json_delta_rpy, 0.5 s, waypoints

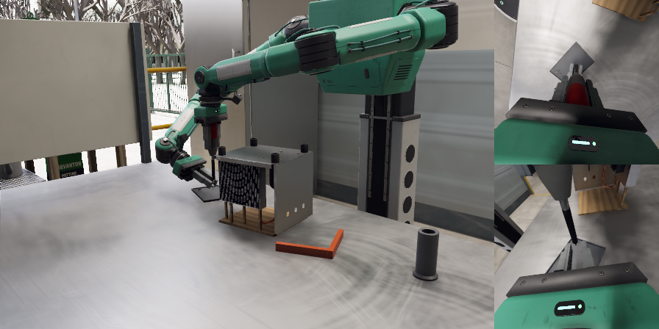R 522 -245 48, -24 88 -42, 97 26 0, 18. L 519 -234 172, 0 0 -100, 96 26 0, 34. Camera 1343 864 438, -64 -73 -24, -75 67 -3

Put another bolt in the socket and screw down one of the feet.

{"right": {"position": {"x": -0.6, "y": 1.4, "z": -0.6}}, "left": {"position": {"x": -0.1, "y": -0.1, "z": 0.9}, "rotation": {"roll": 0.1, "pitch": -0.1, "yaw": 0.0}, "grip": 0.22}}
